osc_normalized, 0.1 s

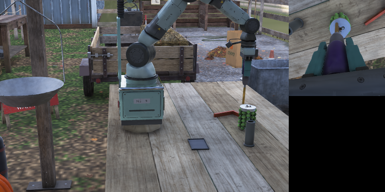R 492 -97 290, 0 0 -100, 12 99 0, 35. Camera -119 -1804 694, 7 96 -28, 100 -8 0

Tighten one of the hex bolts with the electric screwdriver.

[0.000, 0.000, 0.000, 0.000, 0.000, 0.000, 0.48]
